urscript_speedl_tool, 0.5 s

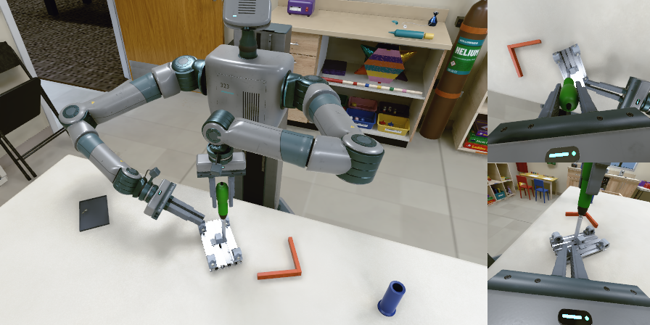R -140 826 732, 86 46 -20, -22 0 -97, 10. L -58 706 692, 0 100 -1, -100 0 -9, 36. Base. Camera 889, 0 63 78, 100 -1 0

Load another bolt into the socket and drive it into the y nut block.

speedl(in_tool([0.000, 0.000, 0.000, 0.00, 0.00, 0.00]), a=5) # right
rq_move(236) # right
speedl(in_tool([0.000, 0.000, 0.003, 0.00, 0.00, 0.00]), a=5) # left
rq_move(202) # left
set_base([0.000, 0.000, 0.000])
